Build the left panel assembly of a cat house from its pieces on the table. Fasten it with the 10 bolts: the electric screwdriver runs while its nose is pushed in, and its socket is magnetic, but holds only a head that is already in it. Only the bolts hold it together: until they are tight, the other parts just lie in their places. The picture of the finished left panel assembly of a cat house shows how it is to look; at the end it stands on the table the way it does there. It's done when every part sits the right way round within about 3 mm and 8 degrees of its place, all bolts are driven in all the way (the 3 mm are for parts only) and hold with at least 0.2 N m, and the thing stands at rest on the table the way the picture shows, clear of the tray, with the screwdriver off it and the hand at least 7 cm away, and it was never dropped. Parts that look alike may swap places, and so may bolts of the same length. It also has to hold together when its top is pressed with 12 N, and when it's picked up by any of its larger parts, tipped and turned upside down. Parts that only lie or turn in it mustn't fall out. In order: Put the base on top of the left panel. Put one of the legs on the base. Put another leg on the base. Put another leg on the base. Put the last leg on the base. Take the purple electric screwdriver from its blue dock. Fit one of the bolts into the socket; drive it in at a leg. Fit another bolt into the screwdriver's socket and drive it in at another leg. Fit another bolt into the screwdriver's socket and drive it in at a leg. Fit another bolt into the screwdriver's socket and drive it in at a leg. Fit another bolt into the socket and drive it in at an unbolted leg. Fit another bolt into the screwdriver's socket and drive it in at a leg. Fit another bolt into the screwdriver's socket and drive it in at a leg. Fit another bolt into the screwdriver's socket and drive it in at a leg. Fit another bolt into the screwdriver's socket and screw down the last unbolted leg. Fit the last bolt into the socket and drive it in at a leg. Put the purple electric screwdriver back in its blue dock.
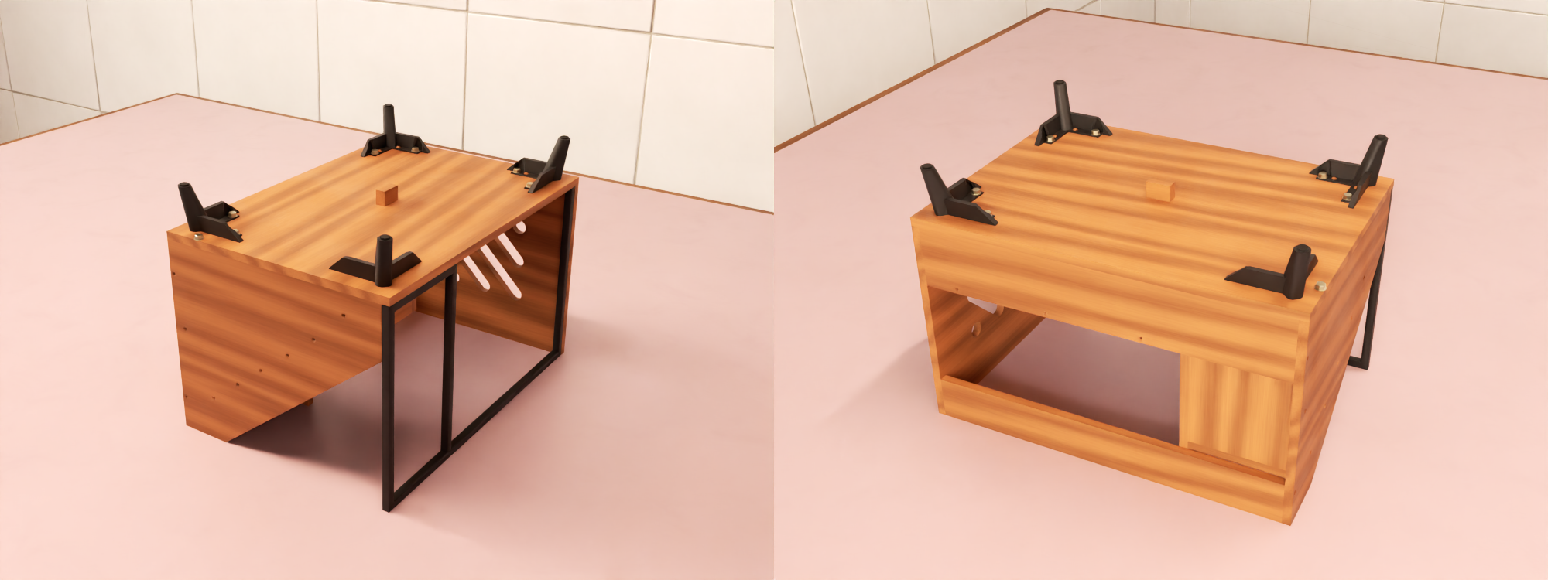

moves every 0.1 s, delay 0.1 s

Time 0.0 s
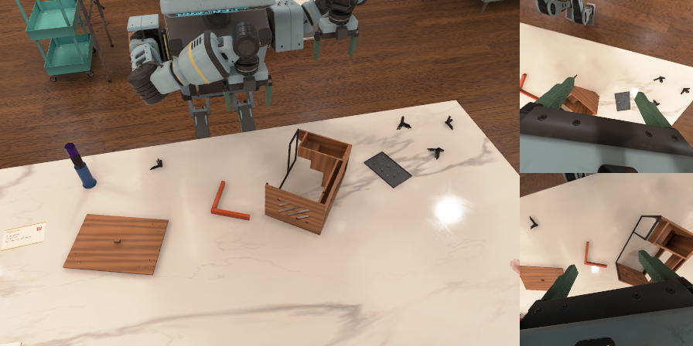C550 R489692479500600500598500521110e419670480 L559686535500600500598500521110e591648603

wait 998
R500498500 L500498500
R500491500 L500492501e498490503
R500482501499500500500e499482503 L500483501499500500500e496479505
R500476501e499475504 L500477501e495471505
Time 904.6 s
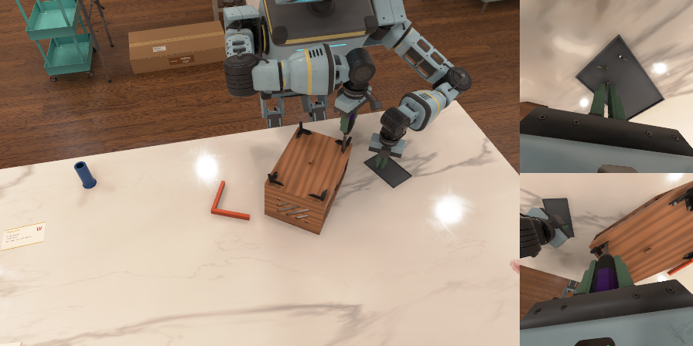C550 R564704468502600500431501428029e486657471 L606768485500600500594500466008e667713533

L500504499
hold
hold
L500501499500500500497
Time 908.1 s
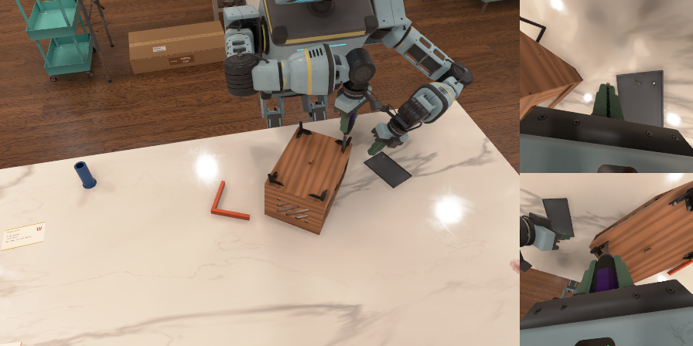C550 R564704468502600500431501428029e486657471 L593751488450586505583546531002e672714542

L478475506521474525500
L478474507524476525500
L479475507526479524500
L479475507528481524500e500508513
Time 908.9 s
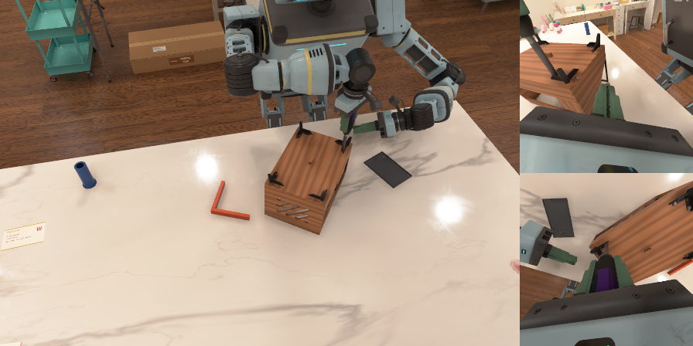C550 R564704468502600500431501428029e486657471 L575728494404526507513521597002e672723553

L489483502520495515500
L493489501514498510500
L496494501508499506500
hold
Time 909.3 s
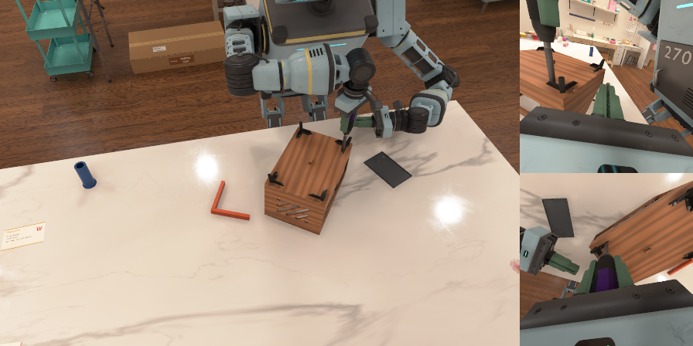C550 R564704468501600500430501428029e486657471 L572722495401508507507501600002e670726554

hold
L500500499
hold
hold
L500500500
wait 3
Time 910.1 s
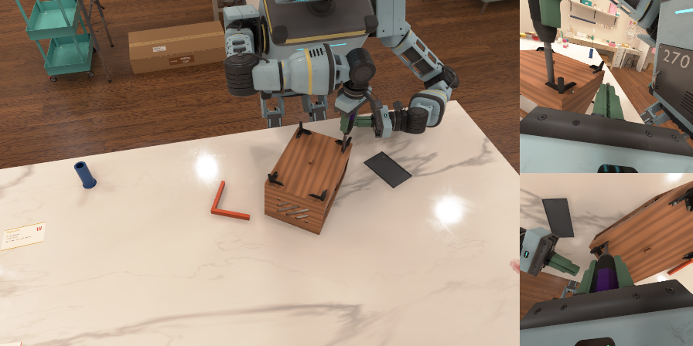C550 R564704468501600500430501428029e486657471 L572722495400507506506500600002e669727555

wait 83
R500501499
R500481498
R501463497
R501465500
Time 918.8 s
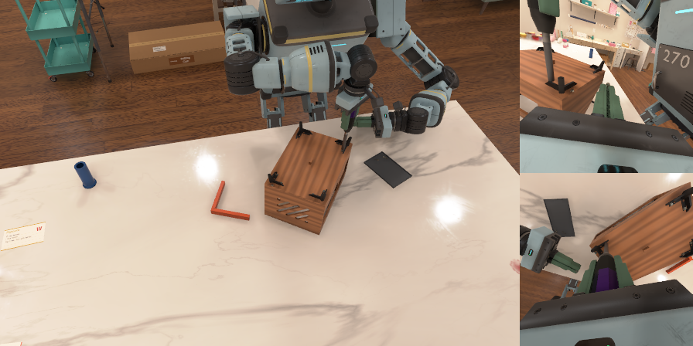C550 R564696467501600500430501428029e487653472 L572722494400507506506500600002e669727555

R501481506
R504489513
R507489520
R510489530
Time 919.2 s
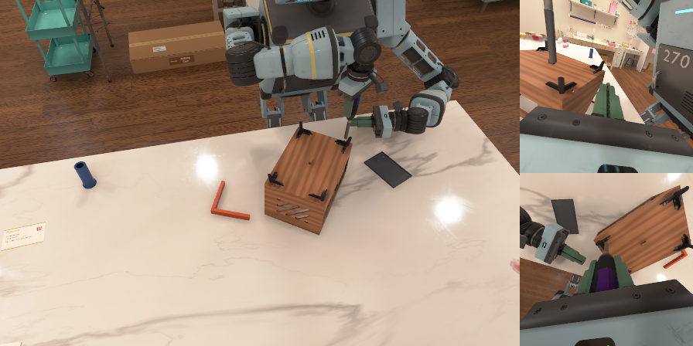C550 R565690471501600500431501428029e488651473 L572722495400507506506500600002e669727555

R511491537
R511495539
R510500536
R508505529
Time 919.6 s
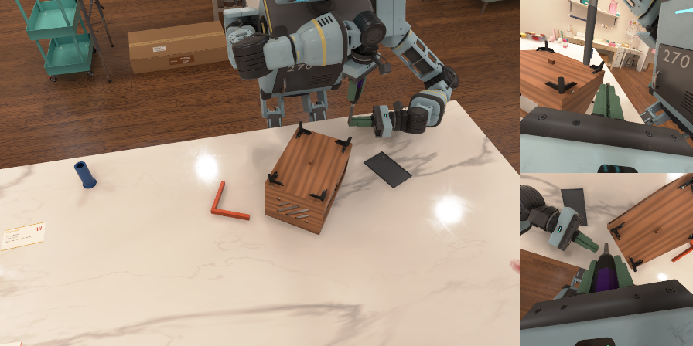C550 R569687487501600500430501428029e493647475 L572722495400507506506500600002e669727555

R506507520
R503507511
R502505504
hold
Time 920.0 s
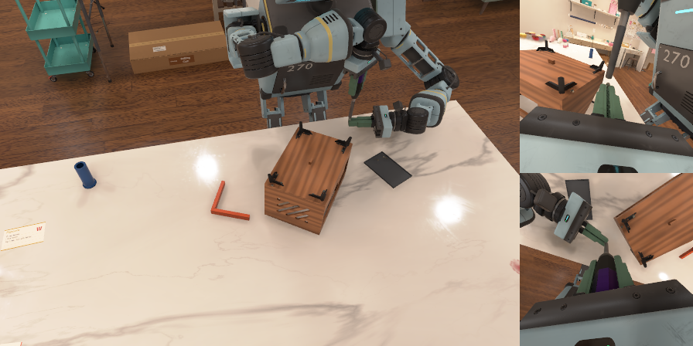C550 R572690494501600500430501428029e497646476 L572722495400507506506500600002e669727555

R500500500
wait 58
R500500500
R500502500
R500503501
